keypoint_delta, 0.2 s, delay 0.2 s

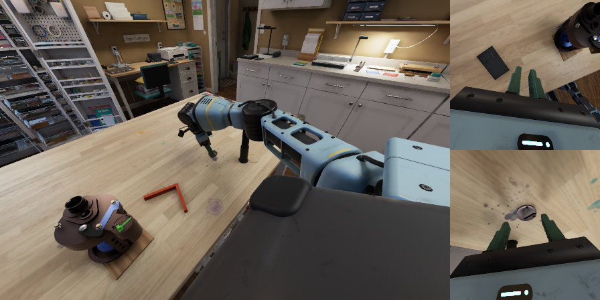R -75 476 580, 33 94 10, -27 0 96, 64. L -493 250 -55, -10 93 36, 97 0 26, 17. Base. Head -50 40. Camera 524, 0 65 76, 100 0 0

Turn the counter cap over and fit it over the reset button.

R511525507501500501499500501 L500500500 B500500500 E501500
